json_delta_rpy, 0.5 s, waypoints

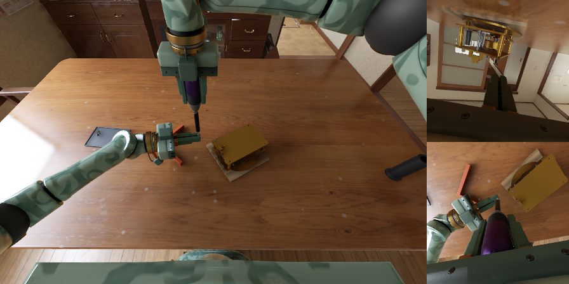R 488 47 265, 0 0 -100, 0 -100 0, 34. L 488 55 101, 22 -97 -11, 98 22 0, 3. Base. Head 0 55. Camera 166 0 536, 57 0 -82, 0 -100 0

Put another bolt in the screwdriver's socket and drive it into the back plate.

{"right": {"position": {"x": 1.7, "y": -0.9, "z": -20.3}, "grip": 0.00}, "left": {"position": {"x": 0.6, "y": 0.2, "z": 0.4}, "grip": 0.00}, "base": {"forward": 0.0, "left": 0.3, "turn_left": 0.0}}
